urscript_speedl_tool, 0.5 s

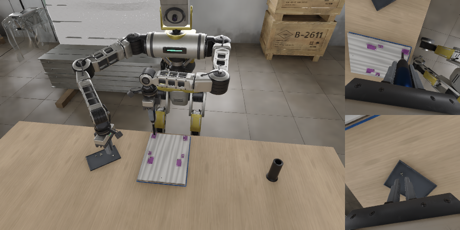R -322 785 708, 0 100 0, -22 0 -98, 13. L -115 664 812, 0 100 0, 13 0 99, 31. Base. Camera 1590, -2 63 77, 100 3 0

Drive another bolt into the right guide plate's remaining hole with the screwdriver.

speedl(in_tool([-0.002, 0.001, 0.047, 0.01, 0.00, -0.13]), a=5) # right
rq_move(233) # right
speedl(in_tool([0.003, -0.002, 0.023, 0.00, 0.00, 0.00]), a=5) # left
rq_move(254) # left
set_base([0.000, 0.000, 0.000])
